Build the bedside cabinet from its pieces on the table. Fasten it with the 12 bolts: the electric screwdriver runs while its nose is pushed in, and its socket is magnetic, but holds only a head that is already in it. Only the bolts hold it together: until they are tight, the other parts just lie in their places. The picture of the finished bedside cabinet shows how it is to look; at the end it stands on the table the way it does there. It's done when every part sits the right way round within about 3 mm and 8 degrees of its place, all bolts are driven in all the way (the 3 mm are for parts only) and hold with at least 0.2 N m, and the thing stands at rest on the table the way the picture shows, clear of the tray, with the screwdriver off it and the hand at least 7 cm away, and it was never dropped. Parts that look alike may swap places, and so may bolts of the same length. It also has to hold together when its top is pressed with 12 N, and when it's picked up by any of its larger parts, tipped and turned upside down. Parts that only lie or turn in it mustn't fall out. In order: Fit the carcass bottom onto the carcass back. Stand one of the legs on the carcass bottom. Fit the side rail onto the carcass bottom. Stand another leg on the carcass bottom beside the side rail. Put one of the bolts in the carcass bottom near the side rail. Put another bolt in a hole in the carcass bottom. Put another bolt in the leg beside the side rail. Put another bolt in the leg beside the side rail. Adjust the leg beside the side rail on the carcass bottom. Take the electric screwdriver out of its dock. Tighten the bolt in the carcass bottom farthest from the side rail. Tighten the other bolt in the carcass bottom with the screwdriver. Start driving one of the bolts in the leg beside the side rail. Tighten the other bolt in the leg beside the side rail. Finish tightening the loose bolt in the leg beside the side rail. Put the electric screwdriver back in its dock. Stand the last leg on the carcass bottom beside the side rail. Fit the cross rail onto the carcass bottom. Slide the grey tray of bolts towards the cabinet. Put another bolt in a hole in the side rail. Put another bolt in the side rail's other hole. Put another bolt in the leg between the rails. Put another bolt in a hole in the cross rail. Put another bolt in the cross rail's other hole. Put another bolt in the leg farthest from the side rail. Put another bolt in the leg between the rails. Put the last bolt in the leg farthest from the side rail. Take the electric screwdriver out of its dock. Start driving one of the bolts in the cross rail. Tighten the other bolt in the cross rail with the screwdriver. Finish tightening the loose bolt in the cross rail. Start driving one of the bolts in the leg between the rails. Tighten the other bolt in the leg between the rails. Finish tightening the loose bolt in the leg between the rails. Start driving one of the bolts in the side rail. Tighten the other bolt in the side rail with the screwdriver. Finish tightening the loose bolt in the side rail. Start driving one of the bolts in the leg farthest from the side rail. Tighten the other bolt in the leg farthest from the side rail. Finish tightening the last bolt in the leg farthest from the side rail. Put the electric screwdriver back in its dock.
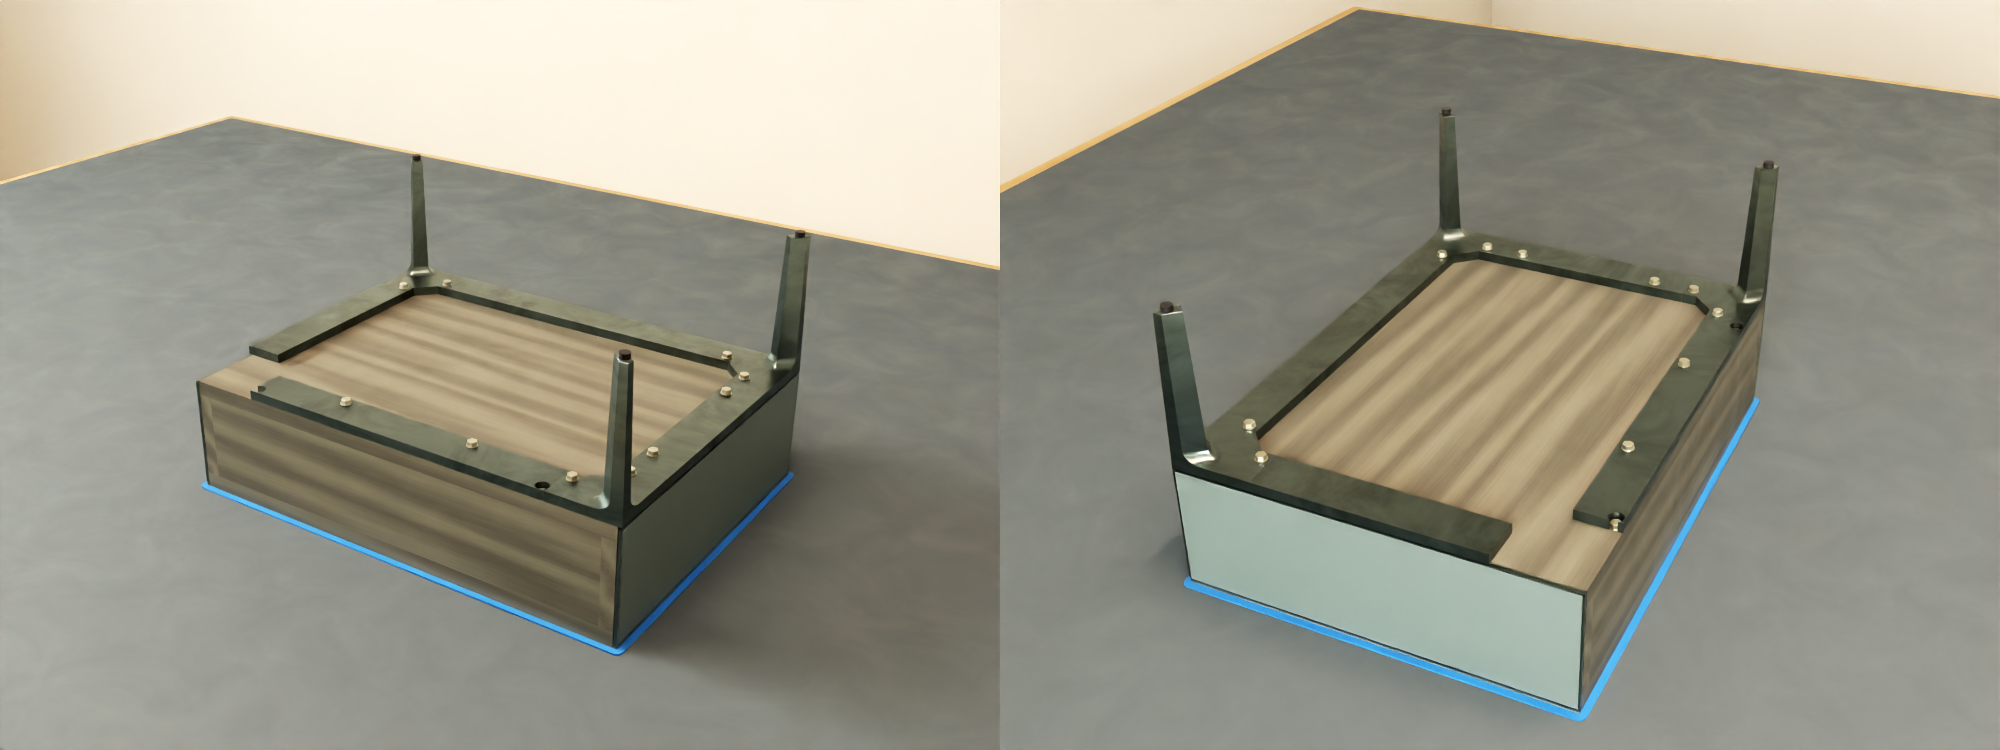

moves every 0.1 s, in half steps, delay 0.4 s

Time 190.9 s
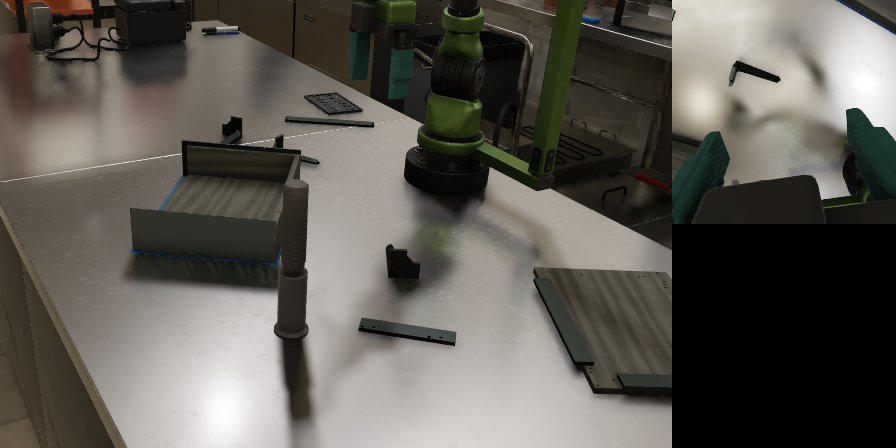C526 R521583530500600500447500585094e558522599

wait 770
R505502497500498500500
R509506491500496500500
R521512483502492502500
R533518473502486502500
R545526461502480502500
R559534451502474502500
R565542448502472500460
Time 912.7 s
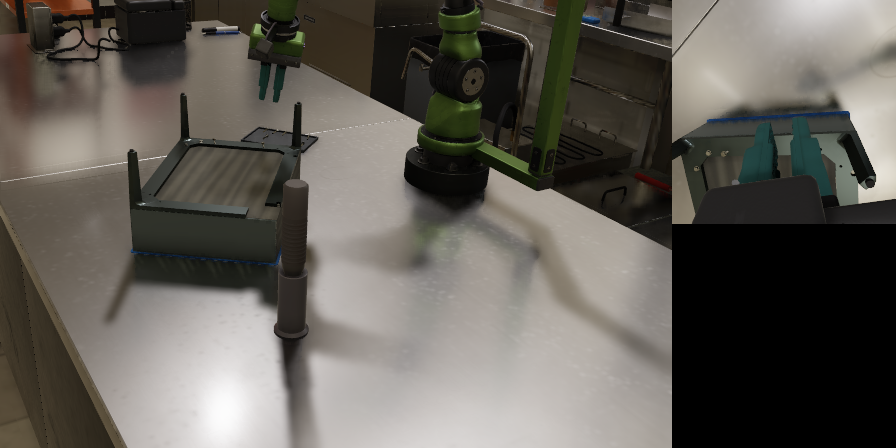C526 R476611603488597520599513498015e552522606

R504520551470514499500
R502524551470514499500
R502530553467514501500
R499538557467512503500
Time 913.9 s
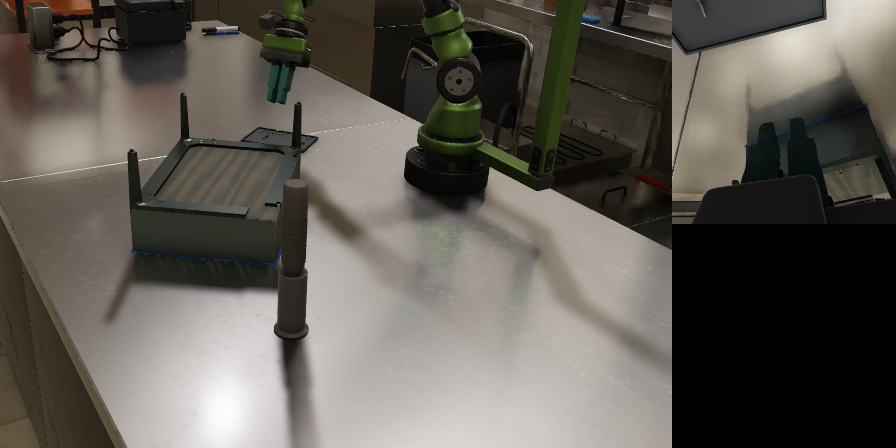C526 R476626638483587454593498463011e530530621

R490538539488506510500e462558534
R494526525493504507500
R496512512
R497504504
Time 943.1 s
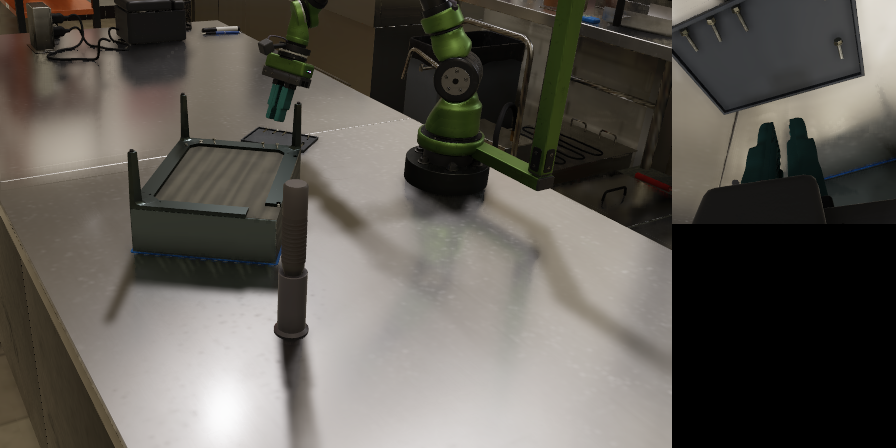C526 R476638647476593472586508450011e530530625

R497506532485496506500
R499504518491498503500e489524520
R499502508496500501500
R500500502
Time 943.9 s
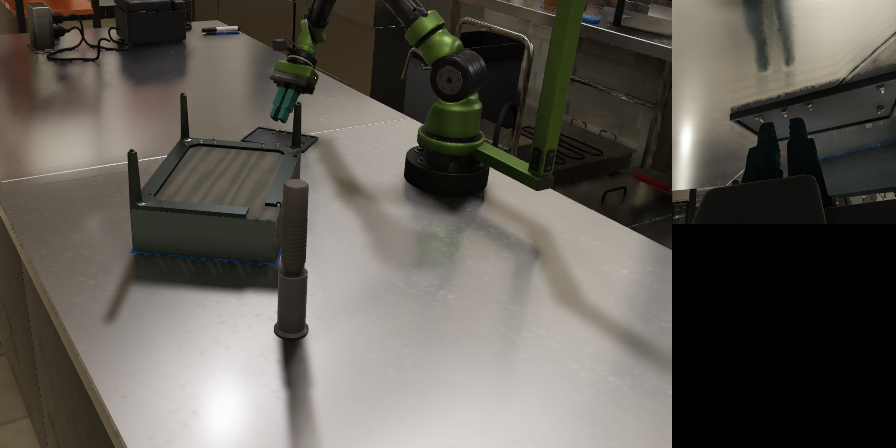C526 R476645667469577444588500452011e515549646

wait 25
R497502495
R496504489500502500500e488504488
R491508482e479506476
R487510480500504500500e476508472
R487512478
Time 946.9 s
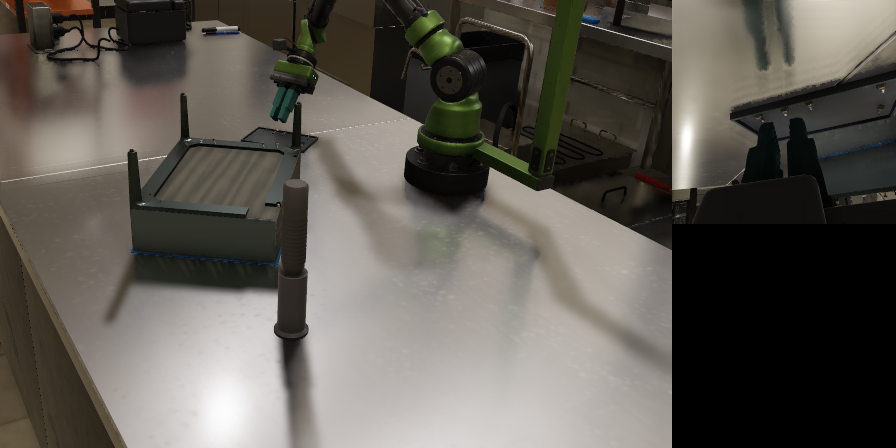C526 R476645667469577444588500452011e516549646

R491512482500504500500e483508481
R494512489
R497510495
R498508500
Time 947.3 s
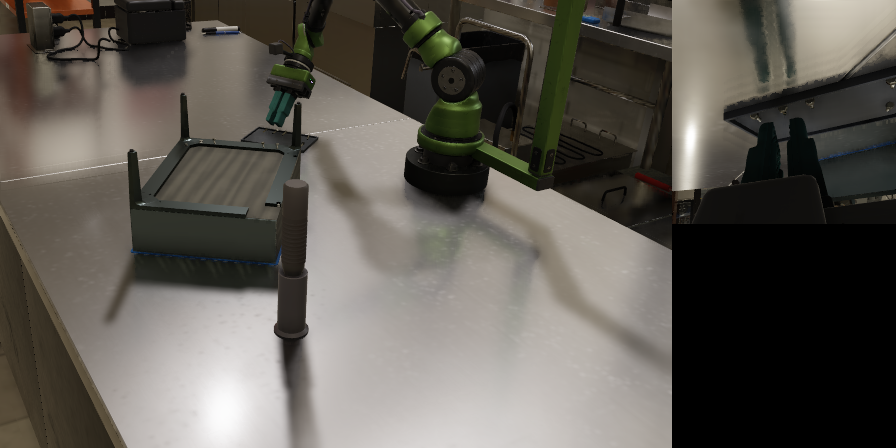C526 R473646663468577444587500450011e512550642

R500506500
R500504500
hold
R500502500500500500489
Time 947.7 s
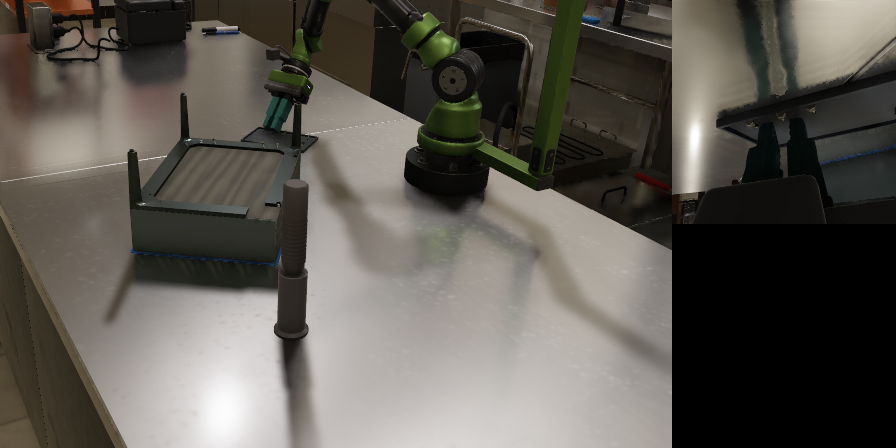C526 R472649661467577445586500449011e509552639

hold
hold
hold
hold
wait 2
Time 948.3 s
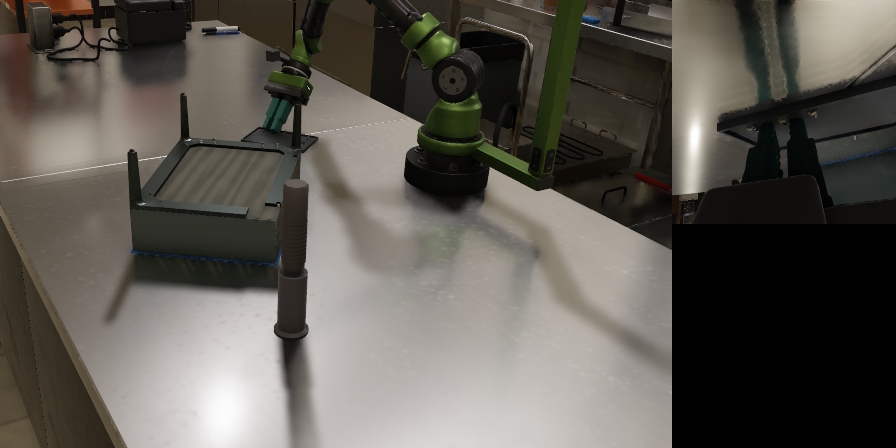C526 R472649661467576445586500449011e509552639

hold
hold
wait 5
R498502498
R499502496
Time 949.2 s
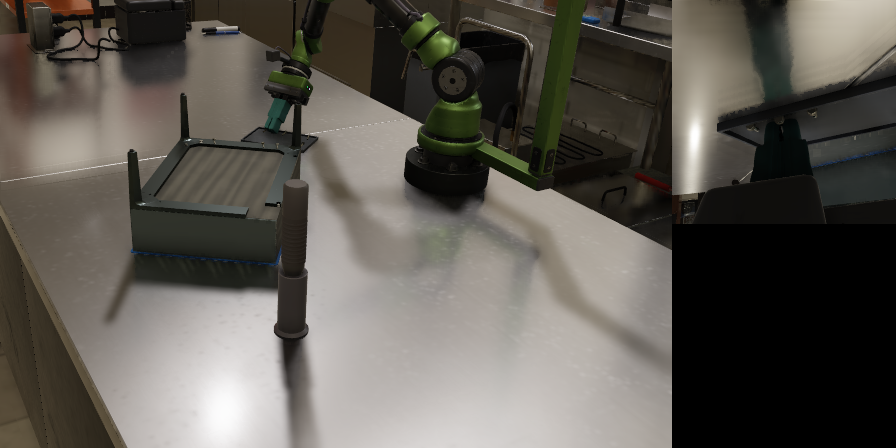C526 R472649661467576445586500449001e509552639

R497502491
R495500491
R495500491
hold
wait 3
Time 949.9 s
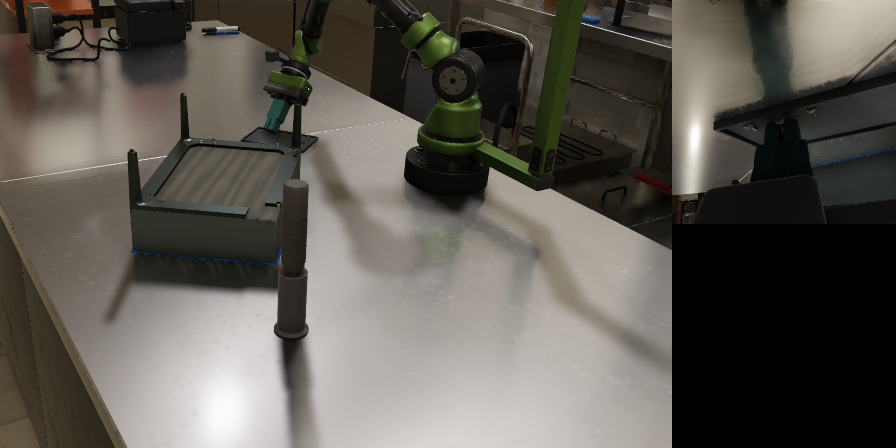C526 R472649660467577445586500449001e509552638

hold
hold
hold
R500500500500500500514
R500500500500500500509
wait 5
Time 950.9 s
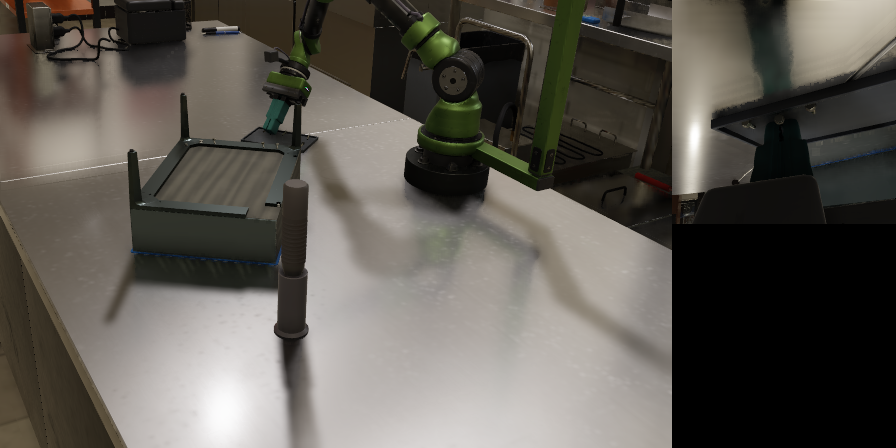C526 R471649660467576445586500449007e509552638

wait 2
R502500502
R503500505
R505500507
R505500509
R505500509e496506501
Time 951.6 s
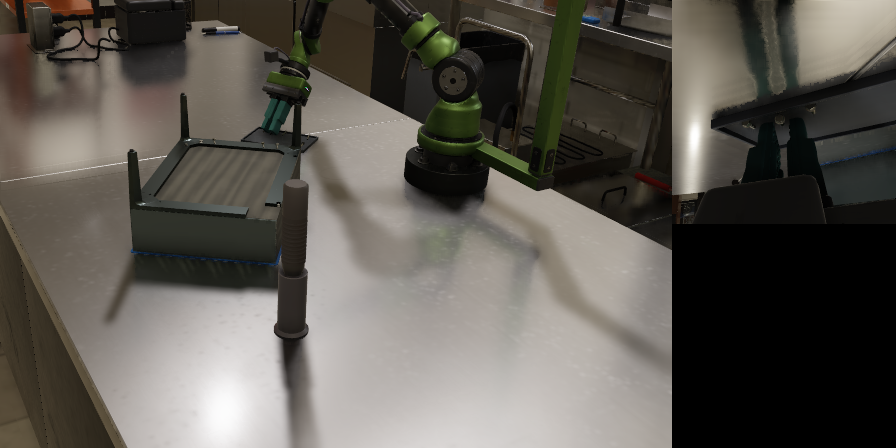C526 R471649660467576445586500449010e509552638

R505500507
R503502505e491508494
hold
hold
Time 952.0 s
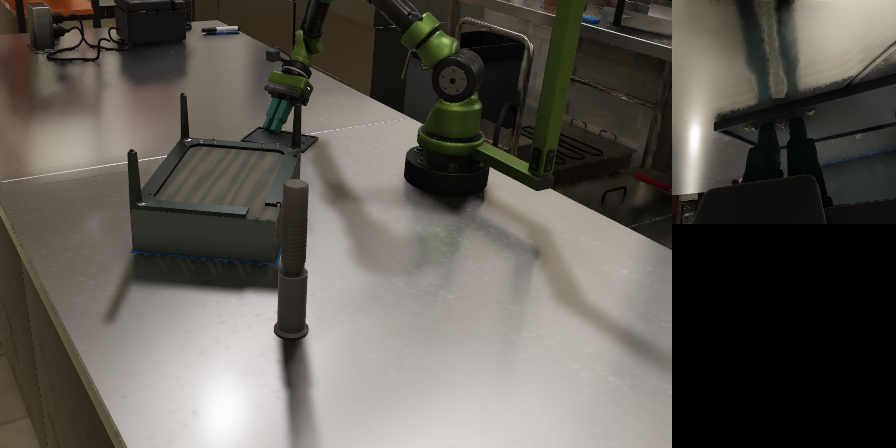C526 R472649661467576445586500449010e509552639

hold
R500502500500500500489
hold
hold
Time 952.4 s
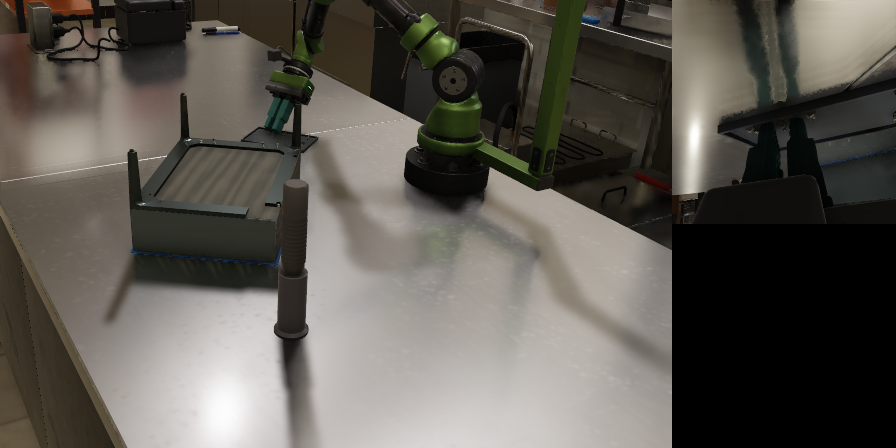C526 R473649662467576444586500449011e508553638

hold
hold
hold
hold
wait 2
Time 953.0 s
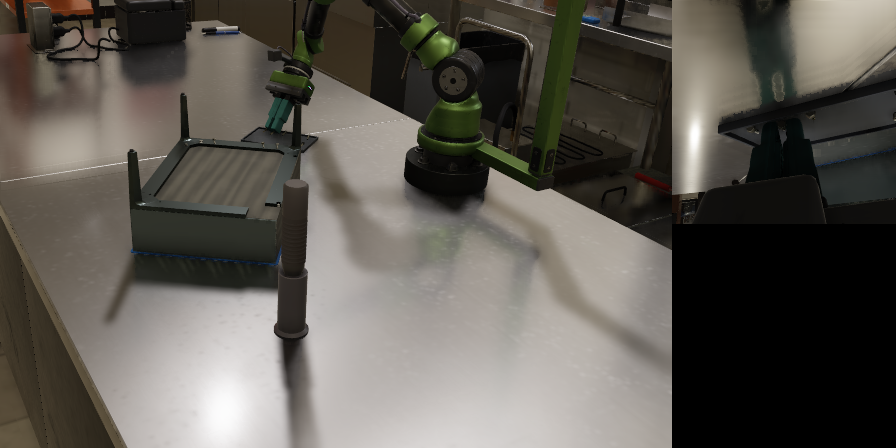C526 R473649662467576444586500449006e508553638

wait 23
R500500500
R500496500
R502488500
R505474497502502498500
R507458493503504496500
R512440488505504495500
R521426481507508493500
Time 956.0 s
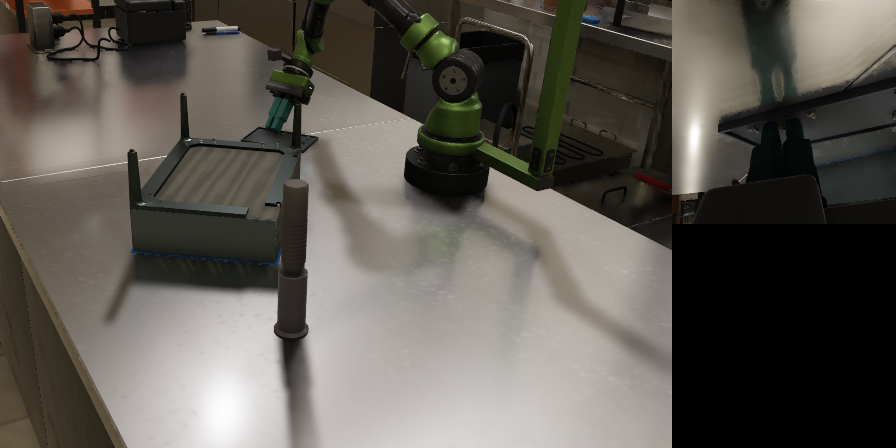C526 R473649662467576445586500449006e508553638

R525418474510512489500
R527414468510514487500e560436429
R524412461510514487500
R521414455510514489500
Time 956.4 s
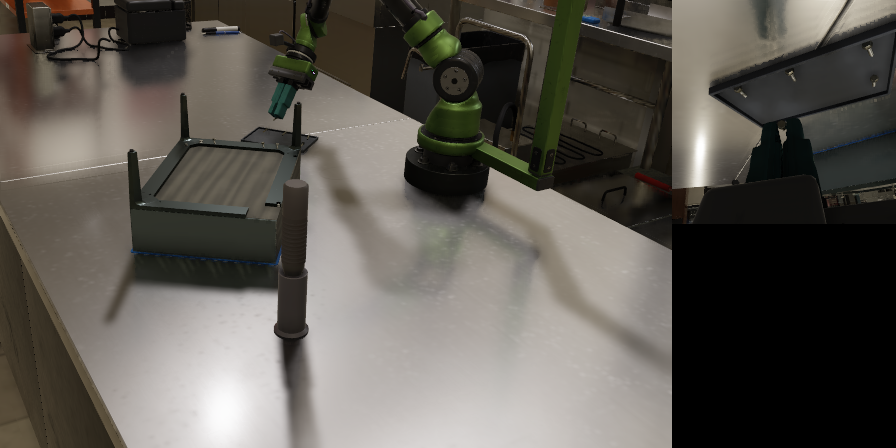C526 R475638660467579448584500446006e512546634

R516416450510516489500
R513420445510516487500
R510424441508516487500
R506430436508518487500
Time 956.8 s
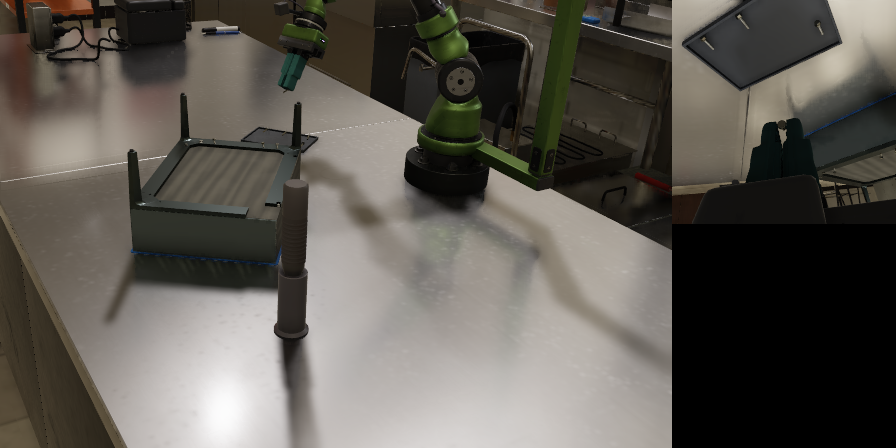C526 R481620653469585458578498437006e525532619

R501438431508520489500
R495442428510522489500
R494450424510524489500
R491458418510524487500
